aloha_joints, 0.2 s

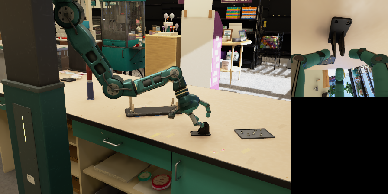R joints 53 23 86 -20 -87 -63, 411 -441 74, 58 -32 -75, 80 38 46, 44, tips 0 -30 153, 26 15 152, -26 15 153. Torso joints 653. Base. Camera -728 -957 543, 78 56 -28, 58 -81 -1
[0.931, 0.404, 1.499, -0.357, -1.527, -1.101, 0.30, 0.000, -0.030, 0.153, 0.026, 0.015, 0.152, -0.026, 0.015, 0.153, 0.653, 0.000, 0.000, 0.000]

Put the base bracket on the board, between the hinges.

[0.907, 0.483, 1.411, -0.432, -1.538, -1.373, 0.30, 0.000, -0.030, 0.153, 0.025, 0.015, 0.152, -0.027, 0.016, 0.153, 0.653, 0.000, 0.000, 0.000]
